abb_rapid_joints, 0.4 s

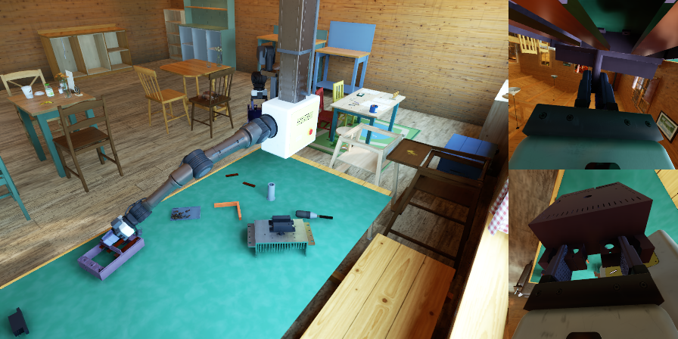R joints 117 36 -87 134 125 -80 -38, 288 -81 368, -12 12 -98, -71 -71 0, 71. L joints 29 89 -85 47 16 -19 -52, 220 999 95, 20 87 -45, -97 23 0, 11. Torso joints 288. Base. Camera -851 1312 1024, 55 -65 -53, -76 -65 0
T_ROB_R: MoveAbsJ [117.1,35.9,-87.4,133.6,124.8,-80.1,-37.9], vmax, fine, tool0;
T_ROB_R: g_MoveTo 71.2;
T_ROB_L: MoveAbsJ [29.2,89.2,-84.6,47.1,15.9,-19.4,-51.6], vmax, fine, tool0;
T_ROB_L: g_MoveTo 11.1;
Set_torso [288.4];
Set_base [0.0,0.0,0.0];

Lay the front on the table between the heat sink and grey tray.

T_ROB_R: MoveAbsJ [117.1,35.8,-87.4,133.5,124.8,-80.1,-37.9], vmax, fine, tool0;
T_ROB_R: g_MoveTo 61.2;
T_ROB_L: MoveAbsJ [38.1,81.5,-81.7,35.5,28.2,-13.4,-77.1], vmax, fine, tool0;
T_ROB_L: g_MoveTo 0.2;
Set_base [-0.2,0.0,0.0];
